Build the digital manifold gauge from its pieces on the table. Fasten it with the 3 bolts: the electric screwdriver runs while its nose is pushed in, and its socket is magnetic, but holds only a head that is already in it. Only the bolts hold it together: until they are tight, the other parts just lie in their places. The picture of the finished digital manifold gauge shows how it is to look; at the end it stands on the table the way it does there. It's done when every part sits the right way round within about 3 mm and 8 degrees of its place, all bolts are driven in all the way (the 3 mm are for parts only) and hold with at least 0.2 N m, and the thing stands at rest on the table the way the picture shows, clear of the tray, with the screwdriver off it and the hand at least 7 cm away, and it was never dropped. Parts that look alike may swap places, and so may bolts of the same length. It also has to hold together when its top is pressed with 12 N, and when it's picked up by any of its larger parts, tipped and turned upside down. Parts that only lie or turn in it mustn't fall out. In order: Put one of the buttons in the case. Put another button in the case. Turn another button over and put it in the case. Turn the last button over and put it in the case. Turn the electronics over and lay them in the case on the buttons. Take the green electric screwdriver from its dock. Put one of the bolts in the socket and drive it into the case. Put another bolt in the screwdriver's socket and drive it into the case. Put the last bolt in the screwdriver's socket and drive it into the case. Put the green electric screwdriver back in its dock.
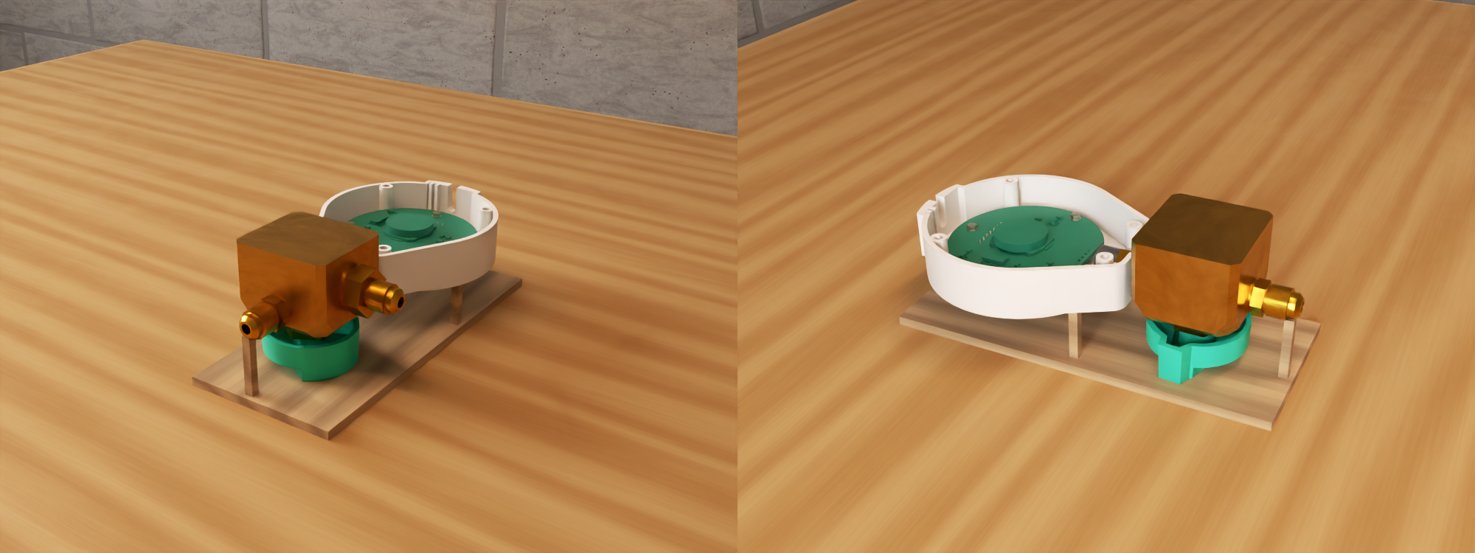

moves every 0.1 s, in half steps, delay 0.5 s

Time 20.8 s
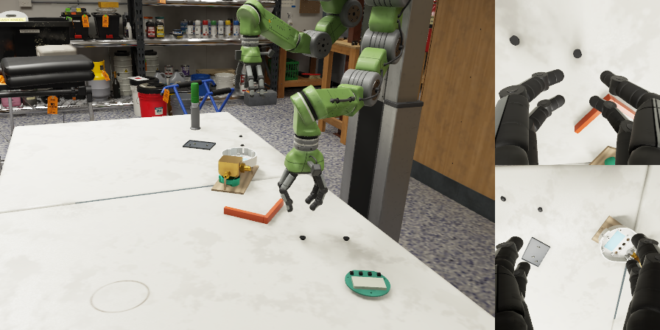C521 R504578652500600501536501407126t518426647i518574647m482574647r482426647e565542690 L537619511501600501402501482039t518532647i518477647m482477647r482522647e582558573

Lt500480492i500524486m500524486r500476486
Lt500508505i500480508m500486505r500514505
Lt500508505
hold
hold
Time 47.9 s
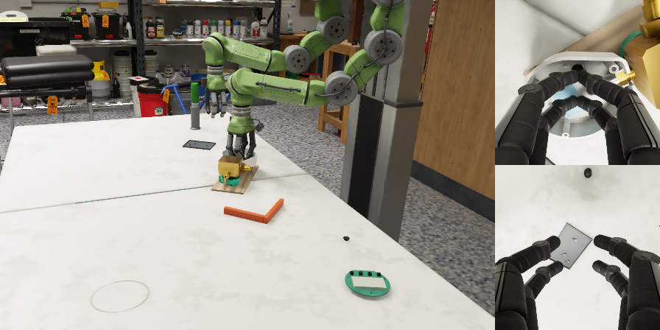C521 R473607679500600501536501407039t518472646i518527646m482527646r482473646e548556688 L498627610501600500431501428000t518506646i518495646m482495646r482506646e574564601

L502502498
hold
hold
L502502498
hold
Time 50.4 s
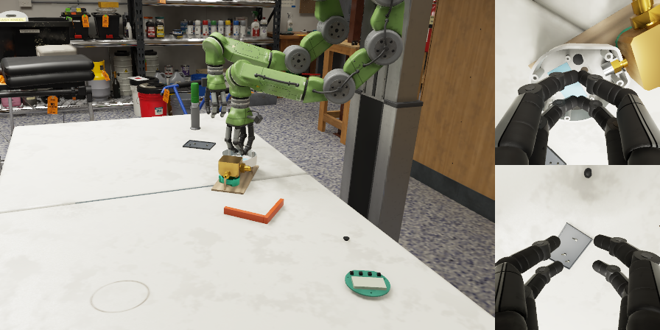C521 R473607679500600501536501407039t518472646i518527646m482527646r482473646e548556688 L497620611501600500431501428000t518506646i518495646m482495646r482506646e573563601

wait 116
L504506499500502502500
L506514499500506502500
L506520499500508500500
L506522499500508500500
L507518495
L507512495
L505506497
L502506498
L502504498
L502504498
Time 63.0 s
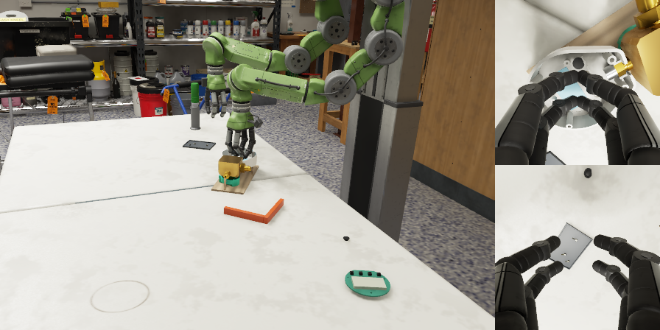C521 R473607679500600501536501407039t518472646i518527646m482527646r482473646e548556688 L498624611501600500428501431000t518506646i518495646m482495646r482506646e574564601

L502504500
hold
L502502500
hold
L502500498500498500500
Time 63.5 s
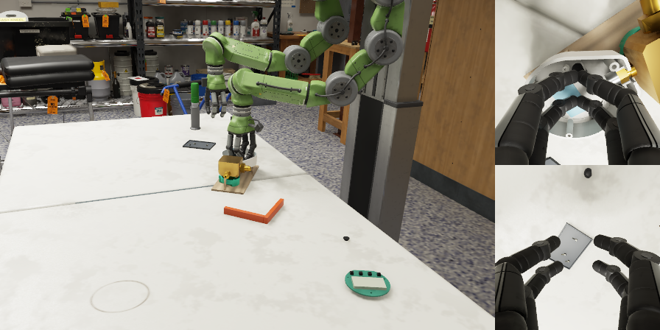C521 R473607679500600501536501407039t518472646i518527646m482527646r482473646e548556688 L499627610501600500427500432000t518506646i518495646m482495646r482506646e575565601

L502500498500494500500
L502500498500490500500
L500500498500488500500
L501500496500488500500
L501500496500490502500
L500500498500492502500
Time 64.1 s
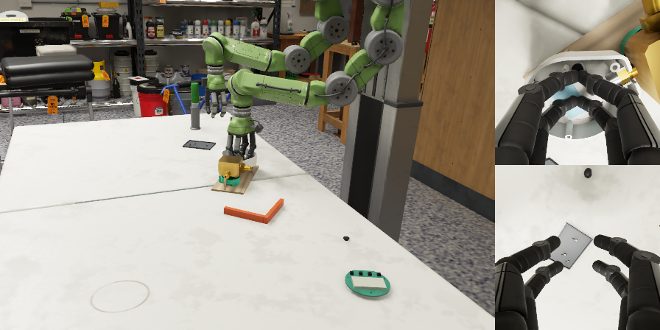C521 R473607679500600501536501407039t518472646i518527646m482527646r482473646e548556688 L498628610501600500428500431000t518506646i518495646m482495646r482506646e574565601

hold
hold
hold
hold
hold
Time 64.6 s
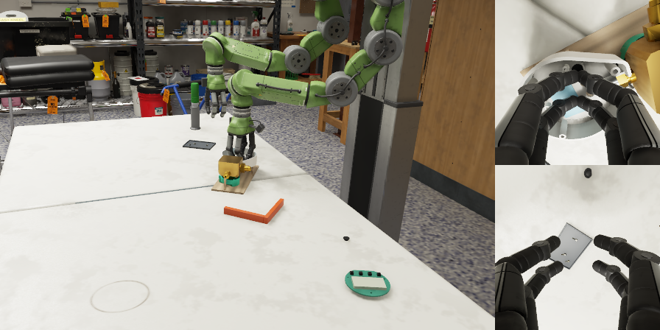C521 R473607680500600501536501407039t518472646i518527646m482527646r482473646e548556688 L498628610500600500435500424000t518506646i518495646m482495646r482506646e574565600

hold
hold
L502496500
L502490500
L500480502
L495474503
L495470505
L497470506
L499480504
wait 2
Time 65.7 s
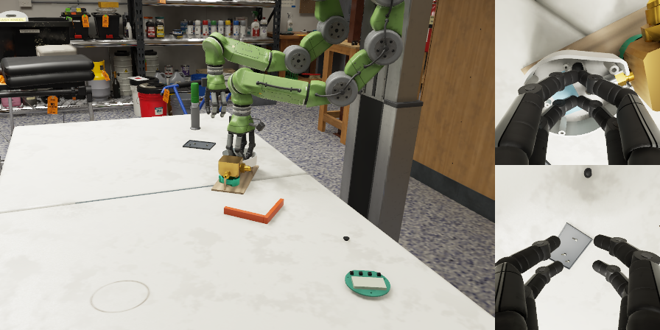C521 R473607679500600501536501407039t518472646i518527646m482527646r482473646e548556688 L498626610500600500435500424000t518506646i518495646m482495646r482506646e574565601

hold
hold
hold
hold
hold
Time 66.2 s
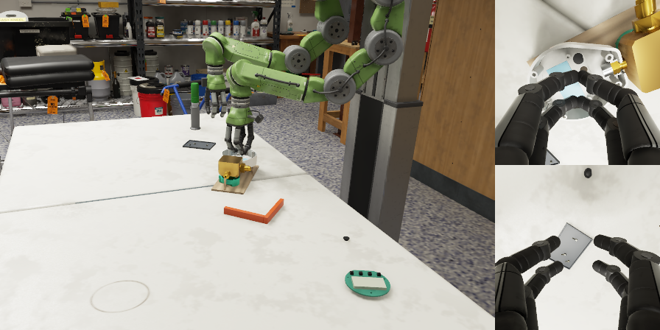C521 R473607679500600501536501407039t518472646i518527646m482527646r482473646e548556688 L497620611500600500435500424000t518506646i518495646m482495646r482506646e573563601

L502498498
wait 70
L502500500500498500500
L504500499502486502500
L507502497503476505500
L507504495503470505500
L507504497503470505500
L506504499503470505500
L506506499501472506500
L504514499501482504500
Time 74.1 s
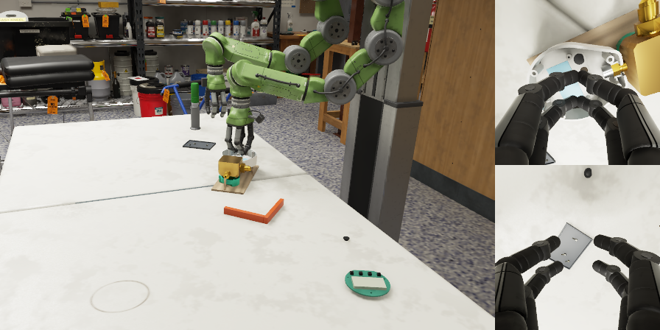C521 R473607679500600501536501407039t518472646i518527646m482527646r482473646e548556688 L497620611499600500441500420000t518506646i518495646m482495646r482506646e573563601

L502520498
L502520498
L502518498
L502514498
L502508500
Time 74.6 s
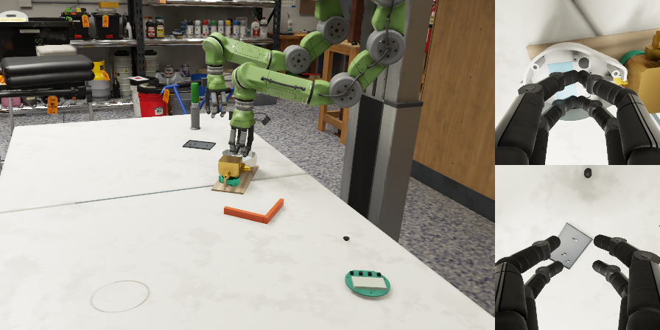C521 R473607679500600501536501407039t518472646i518527646m482527646r482473646e548556688 L498622610495600502462500408000t518506646i518495646m482495646r482506646e577566600

L502506500
L502506500
hold
hold
hold
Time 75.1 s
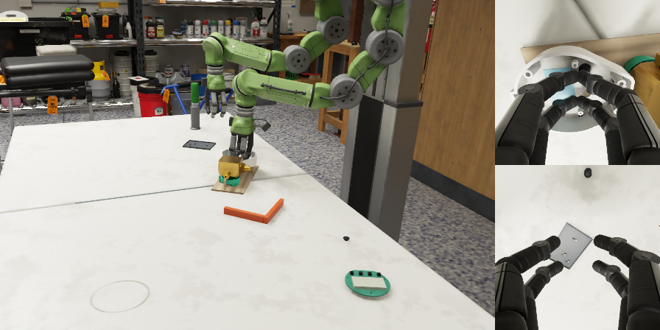C521 R473607679500600501536501407039t518472646i518527646m482527646r482473646e548556688 L498627610494600502464500407000t518506646i518495646m482495646r482506646e578567600

hold
hold
hold
hold
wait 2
L502506498
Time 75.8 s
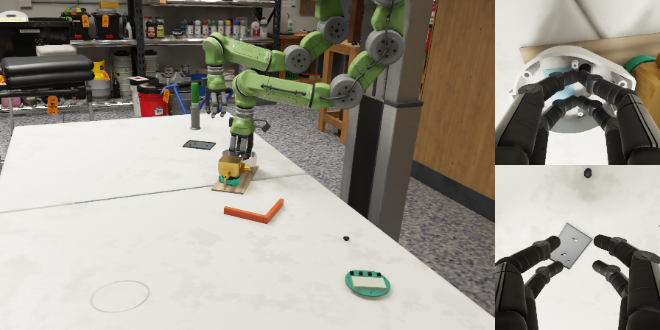C521 R473607679500600501536501407039t518472646i518527646m482527646r482473646e548556688 L498627610494600502465500407000t519505646i518495646m482495646r482506646e578567600

hold
hold
hold
hold
hold
hold
hold
L504506501
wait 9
L504508499
hold
L505506497
hold
L503508496
hold
hold
L505504497
L505496497
L502486498
L502474498
L500468498498500498500
L493468495498500491500
L487474494496500487500
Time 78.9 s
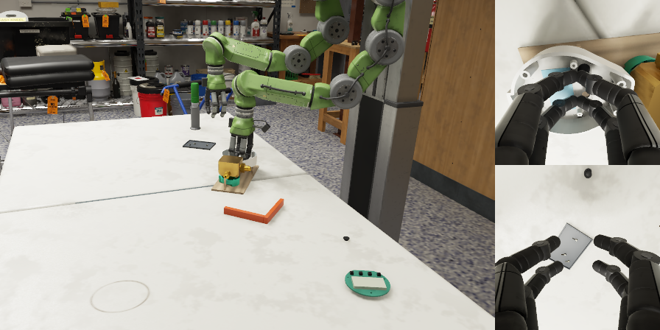C521 R473607680500600501536501407039t518472646i518527646m482527646r482473646e548556688 L498628610494600502465500407000t519504645i518494646m482495646r482506646e578567600

L491486494
hold
hold
hold
hold
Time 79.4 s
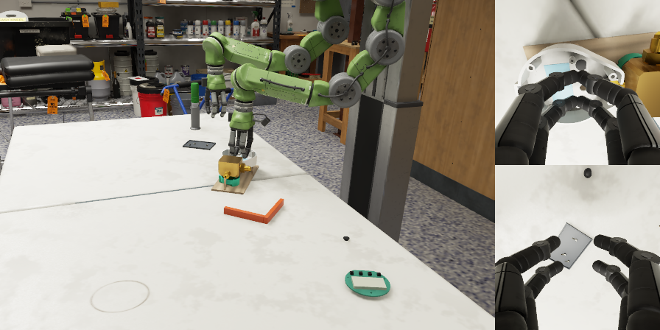C521 R473607679500600501536501407039t518472646i518527646m482527646r482473646e548556688 L497622609497600501464500407000t518505646i518494646m482495646r482506646e576565600

L502498500
hold
hold
hold
hold
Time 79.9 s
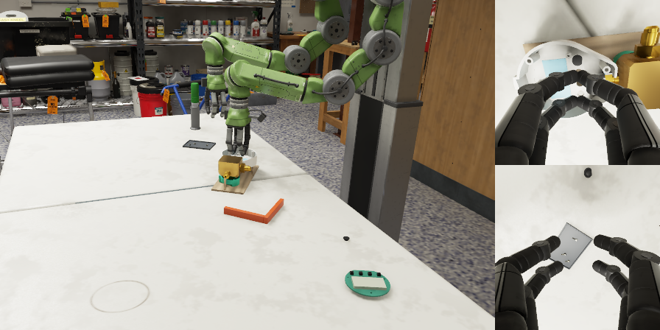C521 R473607679500600501536501407039t518472646i518527646m482527646r482473646e548556688 L496620608501600500465500407000t518505646i518494646m482495646r482506646e572564600

hold
hold
hold
hold
hold
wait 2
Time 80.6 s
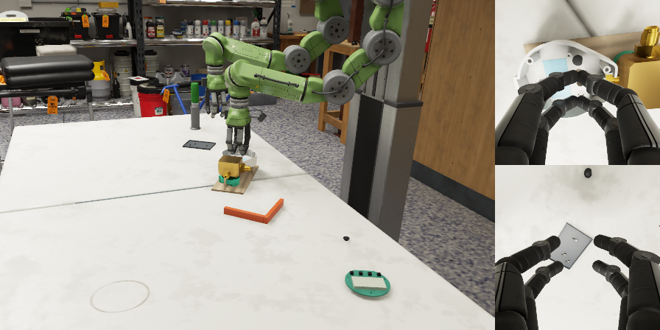C521 R473607679500600501536501407039t518472646i518527646m482527646r482473646e548556688 L496620609501600500464500407000t518505646i518494646m482495646r482506646e572564600

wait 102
L502496500
L502486500
L502480500
L502486500
hold
hold
hold
L502498498
hold
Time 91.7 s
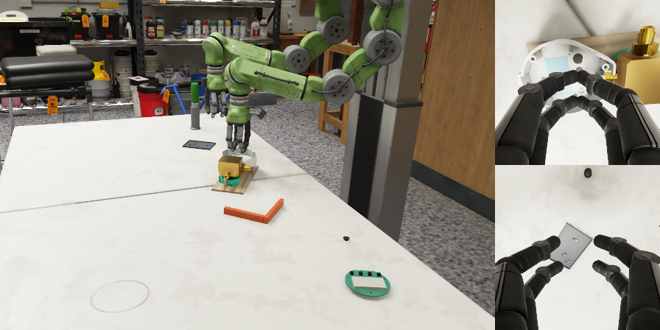C521 R473607679500600501536501407039t518472646i518527646m482527646r482473646e548556688 L496617609501600500464500407000t518505646i518494646m482495646r482506646e572563600

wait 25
R502500500 L502500500
Re500488500 Le498490500
R502500498 Le498480500
Re502478500 Le498474500
Le500478500
R502498500 L502498498
R502496500e500488500 L502498498500500500500e498488500
hold
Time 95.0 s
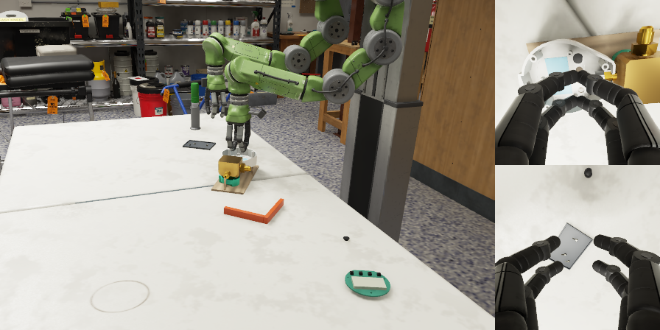C521 R473608680500600501536501407039t518472646i518527646m482527646r482473646e548555688 L496617609501600500464500407000t518505646i518494646m482495646r482506646e572562600

hold
hold
hold
hold
hold
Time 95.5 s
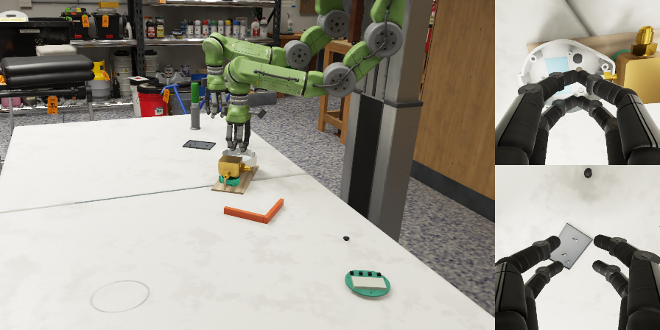C521 R473608680500600501536500407039t518472646i518527646m482527646r482473646e549551688 L496617609501600500464500407000t518505646i518494646m482495646r482506646e572557600

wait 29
L508496481500504500500t500494497i500510495m500511495r500490495
L516490458500508500500t500504499i500499498m500499498r500501498
L527484432500514500500t500512500i500489500m500488500r500511500
L535480411500522500500t500512501i500487501m500487501r500513501
L543482398500528500500m500489501r500511501
L547486397500532500500i500494501
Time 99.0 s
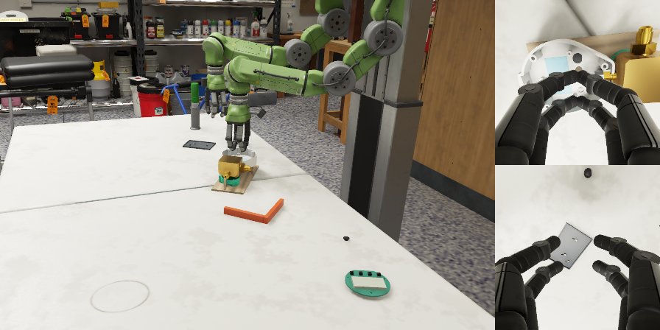C521 R473607679500600501536501407039t518472646i518527646m482527646r482473646e549550688 L496617609501600500464500407000t518505646i518494646m482495646r482506646e572557600

L549490399498536500500
L551494402498540500500
L554498404498542500500
L558502405498542500500
L564508408498544500500
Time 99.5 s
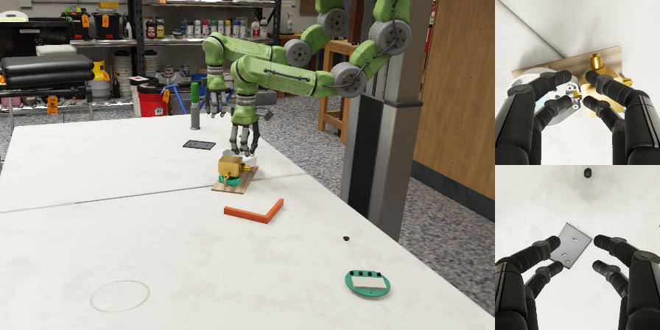C521 R473607679500600501536500407039t518472646i518527646m482527646r482473646e549550688 L502613590501600500450501413018t518518647i518484646m482483647r482517647e579557596

L567512411498546500500
L570516409498546500500
L571520411498544500500
L572522416498542500500
L576524420498542500500
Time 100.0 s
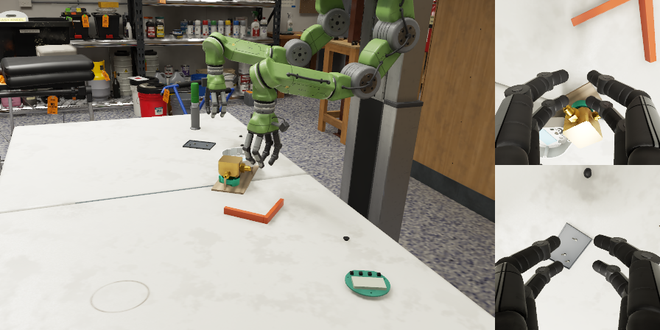C521 R473607679500600501536500407039t518472646i518527646m482527646r482473646e549550688 L514612566500600501425501433022t518519647i518481647m482481647r482519646e587556592

L579528425498540500500
L581532427496536499500
L580536429496534499500
L580538431498530498500
L577538437498526498500
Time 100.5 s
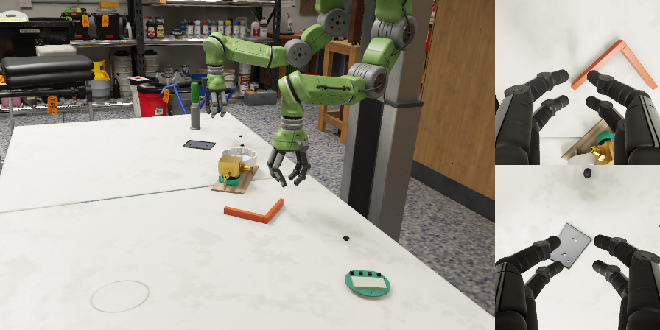C521 R473607679500600501536501407039t518472646i518527646m482527646r482473646e549550688 L533617539500600501404500472022t518519647i518481647m482481647r482519646e591556590

L571536444498522500500
L563530457498516500500
L551524469498510500500
L532514481
L513504494498502500500
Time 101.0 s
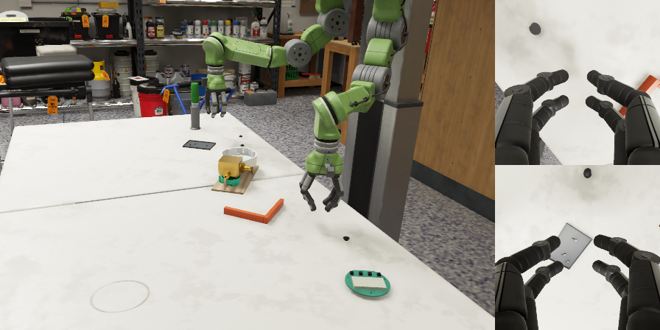C521 R473607679500600501536501407039t518472646i518527646m482527646r482473646e549550688 L551624521499600500400499501022t518519647i518481647m482481647r482519646e592556585

hold
hold
hold
hold
hold
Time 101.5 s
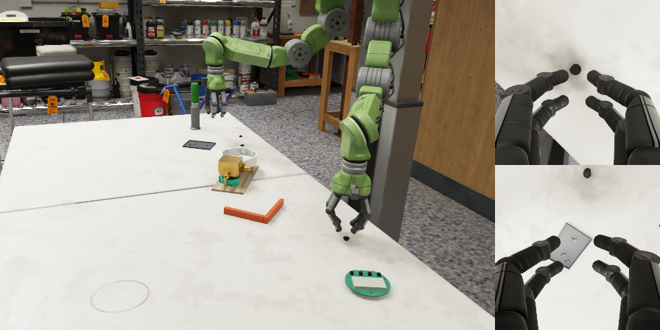C521 R473607679500600501536501407039t518472646i518527646m482527646r482473646e549550688 L567633509499600501401499517022t518519647i518481647m482481647r482519646e593557580

hold
hold
hold
hold
hold
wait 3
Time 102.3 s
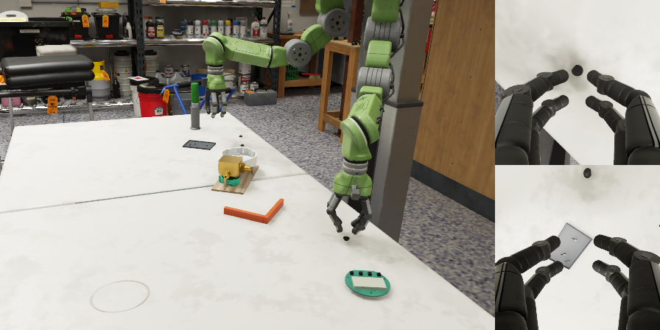C521 R473607679500600501536501407039t518472646i518527646m482527646r482473646e549550688 L567633509500600500401500517022t518519647i518481647m482481647r482519646e593557580

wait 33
L502504502500502500500
L504514503498504498500
L504520503498506498500
L504522503500506500500
L504518503
L502508502
L502502502498500500500
L502500502
hold
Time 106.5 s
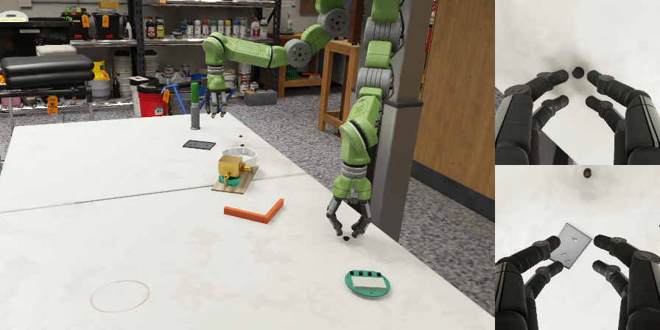C521 R473607679500600501536501407039t518472646i518527646m482527646r482473646e549550688 L567636509501600500402501520022t518519647i518481647m482481647r482519646e593557580

Lt500501500
L502496500
L502492500t500498500i500502500m500501500r500499500
Lt500495500i500505500m500505500r500496500
Lt500495500i500505500
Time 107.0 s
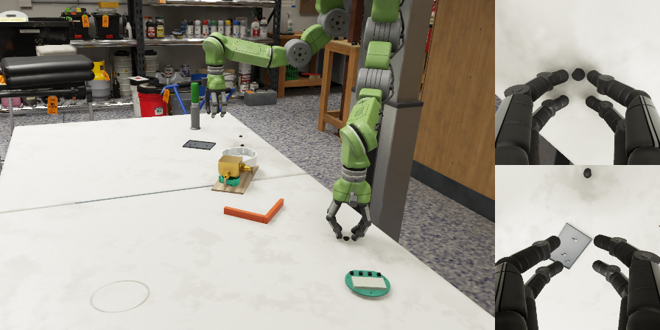C521 R473607679500600501536501407039t518472646i518527646m482527646r482473646e549550688 L567638509501600499402501521022t518519647i518481647m482481646r482519646e593558580

Lt500495500i500505500m500505500r500496500
Lt500495500i500505500m500505500r500496500
Lt500495500i500505500m500505500r500496500
Lt500495500i500505500m500505500r500496500
Lt500494500i500506500m500505500r500495500
Lt500494500i500506500m500505500r500495500
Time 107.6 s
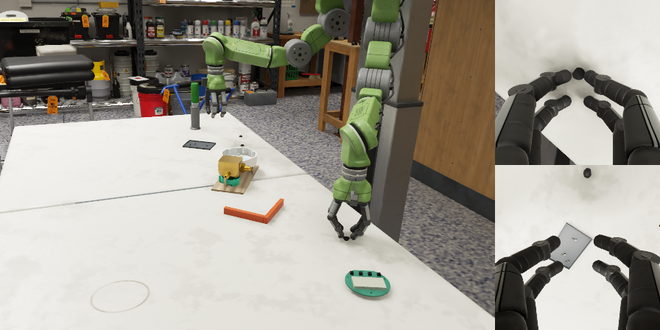C521 R473607679500600501536501407039t518472646i518527646m482527646r482473646e549550688 L567637509501600499402501521014t518515647i518485647m482485647r482516646e593558580

Li500505499m500505500r500495500
Lt500499499i500502499r500495500
Lt500495497i500507497m500504498r500497498
L502502502t500491496i500513494m500509495r500491495
Lt500487494i500519491m500515492r500486492
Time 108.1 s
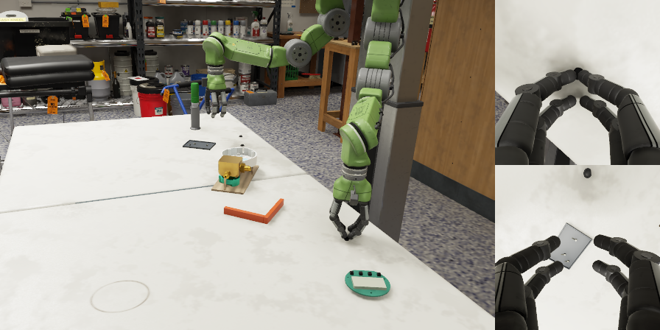C521 R473607679500600501536501407039t518472646i518527646m482527646r482473646e549550688 L567637509501600499402501521000t518507647i518491647m482492647r482510646e593558580

hold
hold
Lr500487494
hold
hold
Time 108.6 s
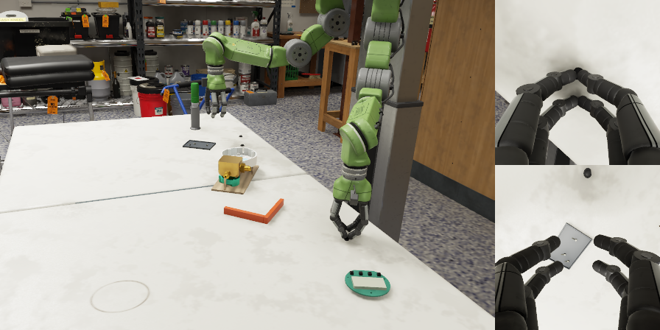C521 R473607679500600501536501407039t518472646i518527646m482527646r482473646e549550688 L567637509501600499402501521000t518507647i518491648m482495646r482507646e593558580

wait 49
R494500511506498503500t500494500i500506500m500506500r500494500 L499492504500502500500
R480500529516492511500t500489500i500512500m500511500r500489500 L494474509500506500500
R470498543525486519500t500484500i500516500m500516500r500484500 L485460516500510500500
R467494549529484522500t500483500i500518500m500518500r500482500 L475462526502516500500
R465488546529484522500t500485500i500516500m500516500r500484500 L468468533502522500500
R466484542529484522500 L463470536500524500500
R466482541529484522500i500505500 L461472535500524500500
R465478536529482522500 L461476535502524500500
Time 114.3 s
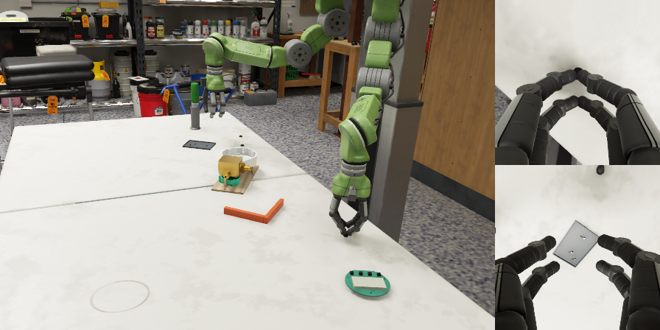C521 R470607683495600508539510408054t518465646i518535646m482534646r482466646e549550688 L566633510501600499403501524000t518507647i518491648m482496646r482507646e594557581

R464472532531482522500 L463480536502524500500
R466470530531482522500 L461482535500524500500
R466466528529482522500 L461486537500524500500
R465464524529482520500 L460486539502522502500
R466462518529480520500 L463486538502522502500
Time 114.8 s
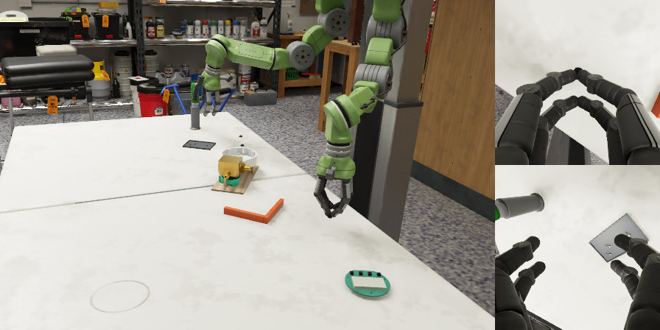C521 R460604696474591531548540422089t518447646i518553646m482552647r482448647e551552688 L557625519501600499410501543000t518507647i518491648m482496646r482507646e594556587

R467460514529480520500 L461484537502522500500
R470458511527480517500 L461484537502522500500
R472456507527480517500 L461484535500520500500
R473454501527478517500 L461486535500520502500
R474454495529478518500 L463486536502520502500
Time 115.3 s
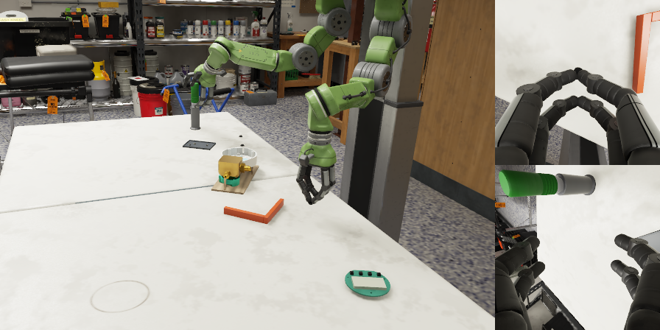C521 R449595704453574548550567445090t518447646i518553646m482553646r482447646e554554688 L546621529500600499421501561000t518507647i518491648m482496646r482507646e594555590

R475452491529478520500 L463486536502520500500
R478452488527478517500 L461486535500520500500
R479452482527478517500 L461486537500518500500
R480452476528476515500 L460486539502516502500
R483454470528476515500 L458486541502516502500
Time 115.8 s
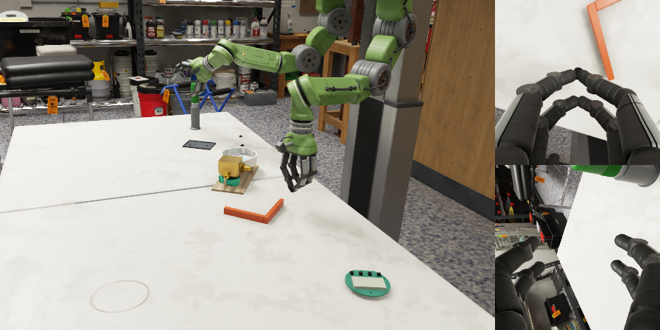C521 R440583706433552553546585474090t518447646i518553646m482553646r482447646e557555688 L536617539500600499434501575000t518507647i518491648m482496646r482507646e593554591

R486452467528476515500 L460486539502516500500
R488454463528476515500 L465486536500514500500
R489456461528476513500 L468486533500512502500
R492460458528474513500 L473488527502510502500
R496464455528474513500 L482492519502506500500
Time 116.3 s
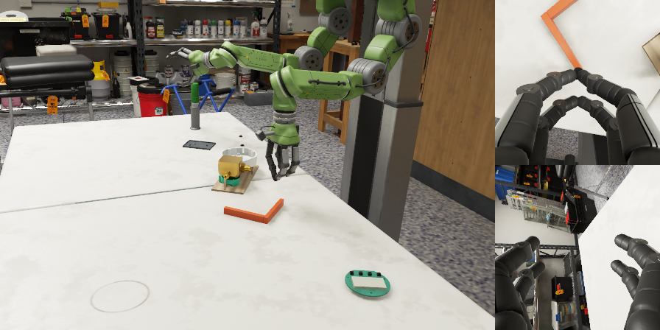C521 R433570701417528548536593507090t518447646i518553646m482553646r482447646e560556689 L525614549500600499448501585000t518507647i518491648m482496646r482507646e591553591

R501466449528474513500 L490496510
R504466446528474513500
R506470446526474511500
R508476445526474511500 L502498500
R511480441526474511500
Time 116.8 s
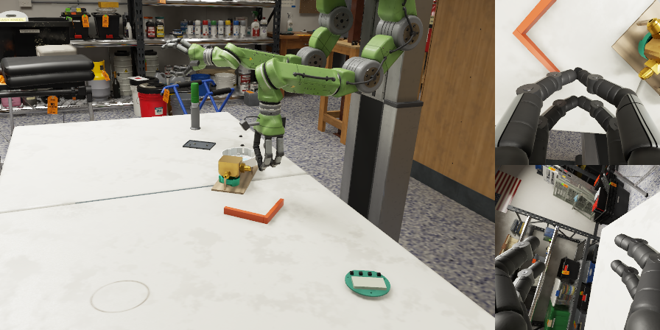C521 R429558690406507533520591537090t518447646i518553646m482553646r482447646e562557689 L516611558500600499458501591000t518507647i518491648m482496646r482507646e587552591

R514484437529474509500
R514486437529474509500
R516486438527474509500
R519490439527472509500
R523498439527472509500
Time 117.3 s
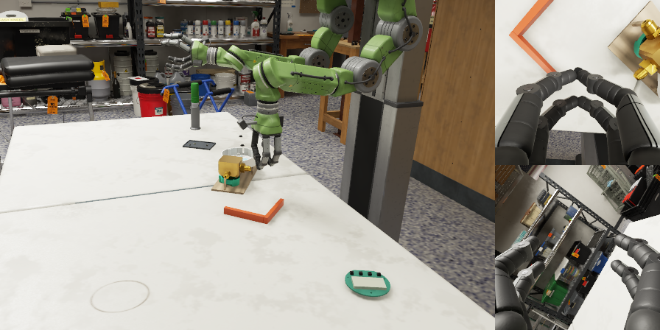C521 R430550674401492510500579561090t518447646i518553646m482553646r482447646e565558690 L515610558500600499458501591000t518507647i518491648m482496646r482507646e586552591

R527504442527474507500
R531506441529472507500
R533510441529472507500
R535516441528472505500 L502498500500502500500
R537518442528472505500
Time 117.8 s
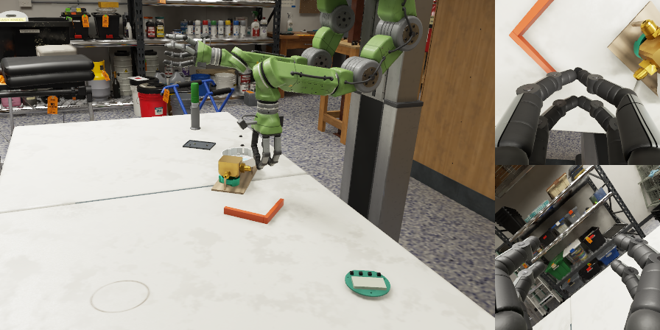C521 R433547656402486483478560577090t518447646i518553646m482553646r482447646e568558691 L515610558500600499458501591000t518507647i518491648m482496646r482507646e586552591

R541524444528472505500
R544528447528472503500
R548530452528474503500
R549534456528474503500
R546538458528472501500
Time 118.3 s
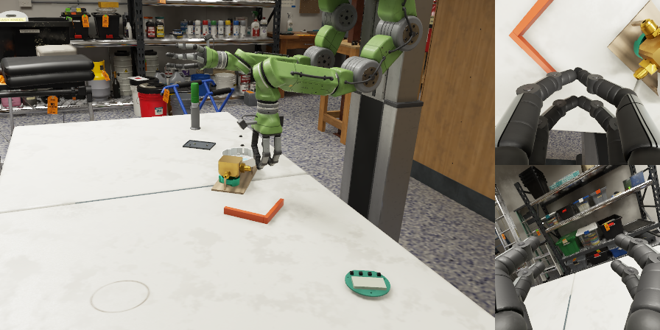C521 R441550639410489457456537582090t518447646i518553646m482553646r482447646e570556692 L515610558500600499459501591000t518507647i518491648m482496646r482507646e586552591

R546542460531472500500
R547544464531474500500
R550548473531474500500
R551548479529474499500
R554552485531476498500
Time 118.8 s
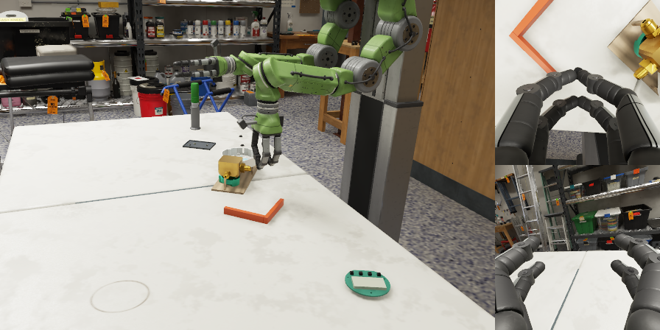C521 R452557626422499438438517577090t518447646i518553646m482553646r482447646e573554693 L515610558500600499459501591000t518507647i518491648m482496646r482507646e586552591

R553554487531476498500
R552556491531476498500
R553558498531476498500
R552558504531476496500
R551558509531478496500
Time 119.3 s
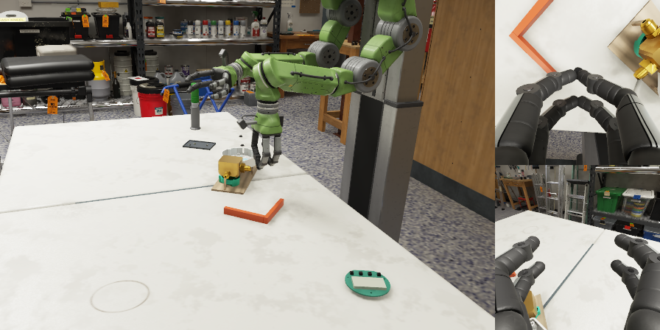C521 R464571617439519423422498562090t518447646i518553646m482553646r482447646e574552694 L515610558500600499459501591000t518507647i518491648m482496646r482507646e586552591

R552556516533478496500
R553554524533478496500
R549550529533480496500
R549552531533480496500
R544550535533480496500
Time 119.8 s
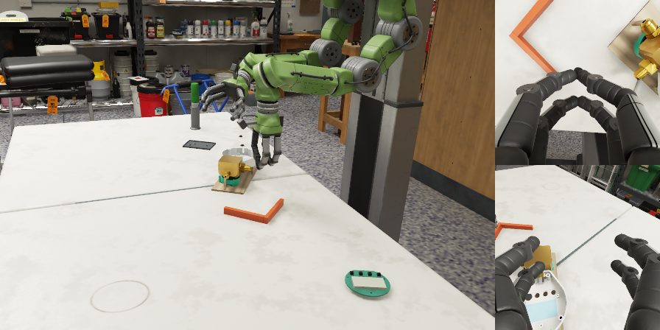C521 R480588615458546422409484539090t518447646i518553646m482553646r482447646e576550695 L515610558500600499459501591000t518507647i518491648m482496646r482507646e586552591

R543548541533480496500
R543546544533480496500
R542542550535480496500
R541538554535482496500
R538532558536482494500
